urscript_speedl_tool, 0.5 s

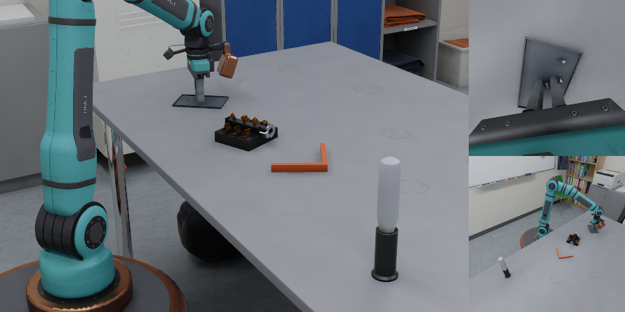R -128 747 2182, -1 100 0, -23 0 97, 15. Base. Camera 764, -1 40 92, 100 3 0

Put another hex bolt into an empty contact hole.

speedl(in_tool([-0.003, 0.000, -0.026, 0.00, 0.00, 0.00]), a=5)
rq_move(184)
set_base([0.000, 0.000, 0.000])
